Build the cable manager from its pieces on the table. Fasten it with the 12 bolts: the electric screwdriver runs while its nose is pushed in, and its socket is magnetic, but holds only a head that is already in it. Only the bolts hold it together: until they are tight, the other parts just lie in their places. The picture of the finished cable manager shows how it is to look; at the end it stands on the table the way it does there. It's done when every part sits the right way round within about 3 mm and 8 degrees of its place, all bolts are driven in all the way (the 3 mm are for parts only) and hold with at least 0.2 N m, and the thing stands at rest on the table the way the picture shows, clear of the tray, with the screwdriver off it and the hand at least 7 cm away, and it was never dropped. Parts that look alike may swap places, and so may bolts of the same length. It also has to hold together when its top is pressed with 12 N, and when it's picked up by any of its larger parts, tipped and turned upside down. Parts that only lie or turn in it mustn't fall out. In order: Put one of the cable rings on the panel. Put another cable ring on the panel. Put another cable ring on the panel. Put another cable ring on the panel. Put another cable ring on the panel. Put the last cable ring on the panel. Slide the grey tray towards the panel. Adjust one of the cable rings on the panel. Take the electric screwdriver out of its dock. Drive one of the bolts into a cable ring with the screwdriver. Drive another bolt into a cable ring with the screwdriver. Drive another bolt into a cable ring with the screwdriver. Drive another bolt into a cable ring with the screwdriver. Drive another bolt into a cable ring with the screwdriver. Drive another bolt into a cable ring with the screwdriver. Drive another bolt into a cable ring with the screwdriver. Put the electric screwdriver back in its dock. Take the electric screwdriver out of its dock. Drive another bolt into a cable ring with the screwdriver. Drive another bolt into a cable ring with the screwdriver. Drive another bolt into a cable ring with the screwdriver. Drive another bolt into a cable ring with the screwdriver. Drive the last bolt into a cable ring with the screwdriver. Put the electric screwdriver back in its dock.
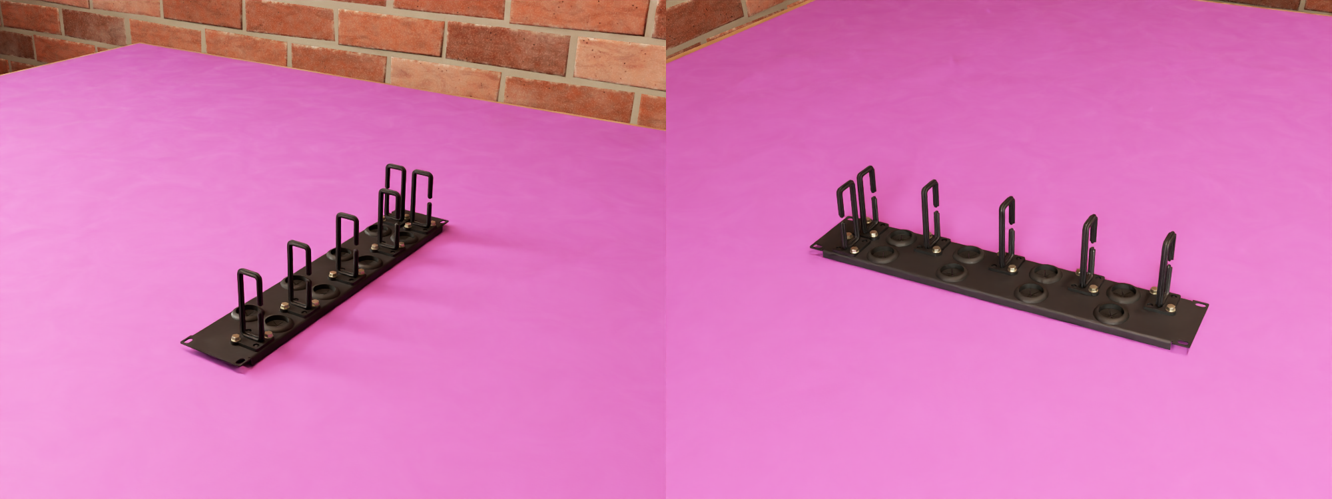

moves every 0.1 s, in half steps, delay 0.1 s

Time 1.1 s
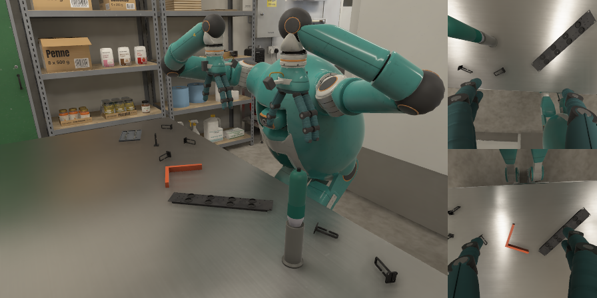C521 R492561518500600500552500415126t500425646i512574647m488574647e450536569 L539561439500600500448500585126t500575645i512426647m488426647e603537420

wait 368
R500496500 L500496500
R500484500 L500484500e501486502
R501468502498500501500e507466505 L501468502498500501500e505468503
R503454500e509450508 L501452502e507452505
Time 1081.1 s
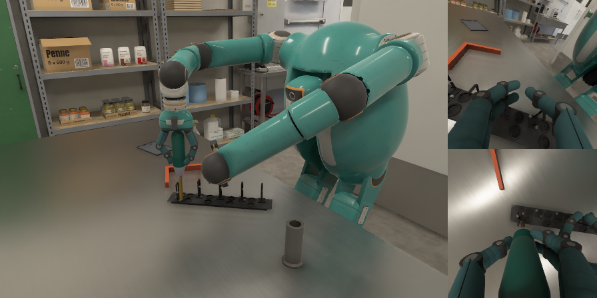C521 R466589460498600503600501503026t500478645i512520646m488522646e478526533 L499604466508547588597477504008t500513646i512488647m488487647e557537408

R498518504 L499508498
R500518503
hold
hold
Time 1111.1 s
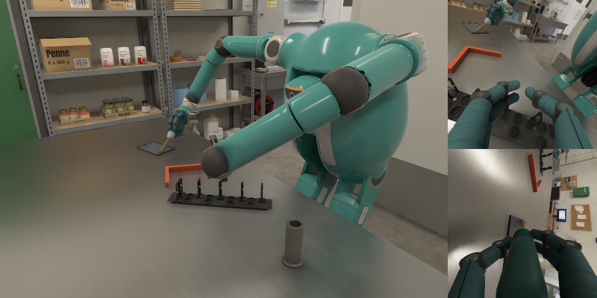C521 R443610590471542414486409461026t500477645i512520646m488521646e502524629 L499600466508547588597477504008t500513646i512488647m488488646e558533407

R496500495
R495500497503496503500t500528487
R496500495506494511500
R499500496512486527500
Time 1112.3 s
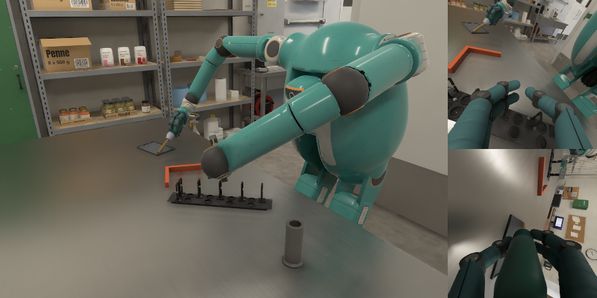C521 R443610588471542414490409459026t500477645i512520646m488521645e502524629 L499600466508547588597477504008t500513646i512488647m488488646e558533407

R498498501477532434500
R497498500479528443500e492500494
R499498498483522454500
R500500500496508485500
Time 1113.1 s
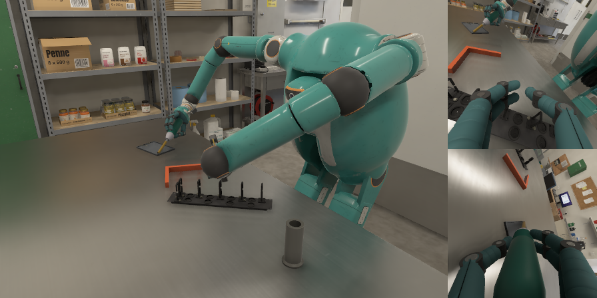C521 R442611588471541414463412470026t500477645i512519646m488521645e501525628 L499600466508547588597477504008t500513646i512488647m488488646e558533407

R502500499525468562500
R503502500525468562500m500478492
R501502502524468563500
R500500503520472556500
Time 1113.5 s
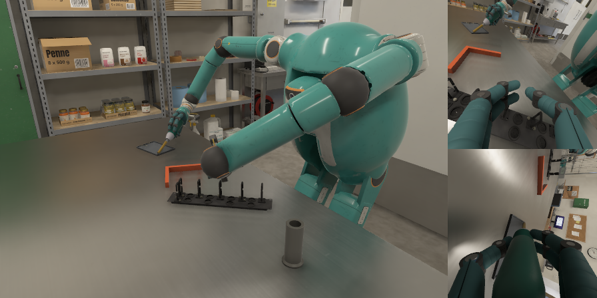C521 R442611588471543414508412453026t500477645i512519646m488521645e501525629 L499600466508547588597477504008t500513646i512488647m488488646e558533407

R498496504515482540500
R497490505506494513500
R498482507494508484500
R498474510485520460500
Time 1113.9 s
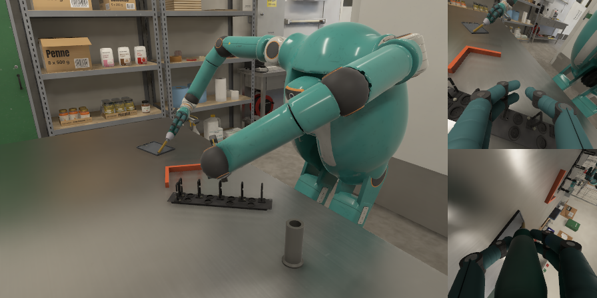C521 R442610589471543415537423448026t500477645i512520646m488521646e502524629 L499600466508547588597477504008t500513646i512488647m488488646e558533407

R498468510480528444500
R496468508480528444500
R498474507483522454500
R498482507489514470500
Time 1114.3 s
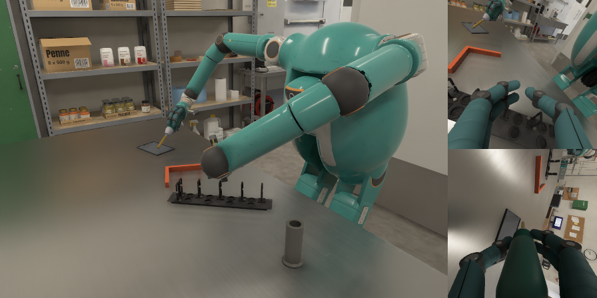C521 R441605591471543414500411455026t500477645i512520646m488521646e503520630 L499600466508547588597477504008t500513646i512488647m488488646e558533407

hold
R500498500
hold
hold
hold
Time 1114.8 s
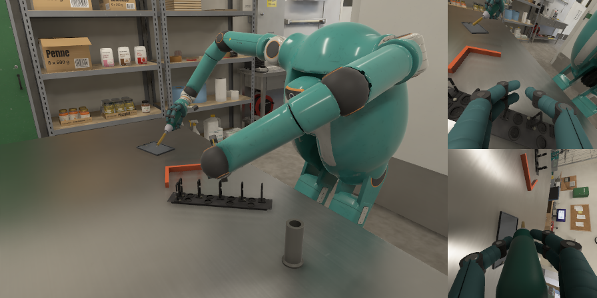C521 R441603592471542414486409460026t500477645i512520646m488521646e503519630 L499600466508547588597477504008t500513646i512488647m488488646e558533407

hold
hold
hold
hold
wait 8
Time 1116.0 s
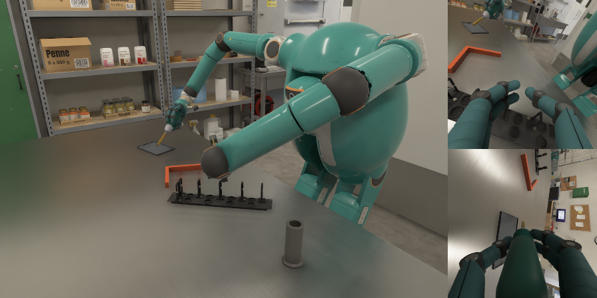C521 R441603592471542414486409460026t500477645i512520646m488521646e503519630 L499600466508547588597477504008t500513646i512488647m488488646e558533407

hold
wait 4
Ri500482494
hold
hold
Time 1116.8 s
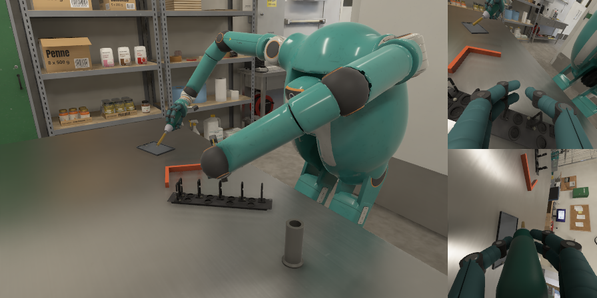C521 R441603592471542414486409460026t500477645i512520646m488521646e503519630 L499600466508547588597477504008t500513646i512488647m488488646e558533407

Ri500482493
hold
hold
hold
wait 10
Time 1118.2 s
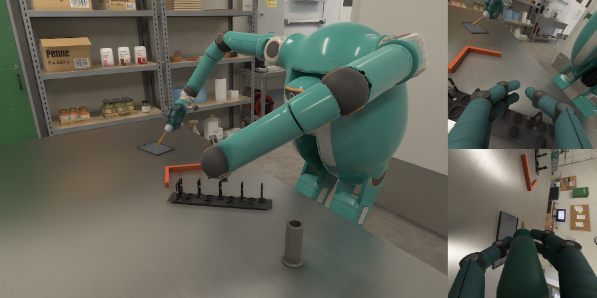C521 R441603592471542414486409460026t500477645i512520646m488521646e503519630 L499600466508547588597477504008t500513646i512488647m488488646e558533407

hold
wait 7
R499494496503500500500
R495490488505498503500
R489480470512494508500
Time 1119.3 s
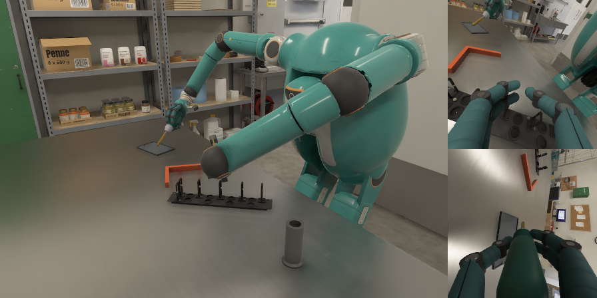C521 R441602591471543415486410459026t500477645i512520646m488521646e503518630 L499600466508547588597477504008t500513646i512488647m488488646e558533407

R483468452520488512500
R479458434527484514500m500478492
R477452425533482515500
R478450423534480516500
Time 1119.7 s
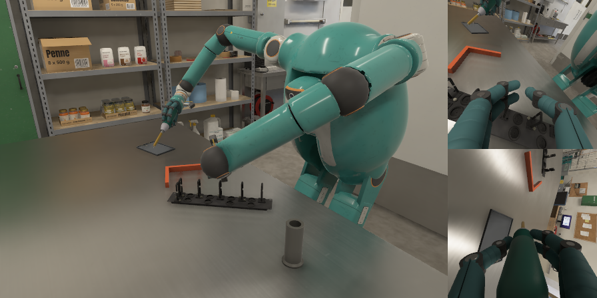C521 R437596580474554420499417444026t500477645i512520646m488521646e504509629 L499600466508547588597477504008t500513646i512488647m488488646e558533407

R480454426531480516500
R484458430527482514500
R486462436526482512500
R490464438525480511500
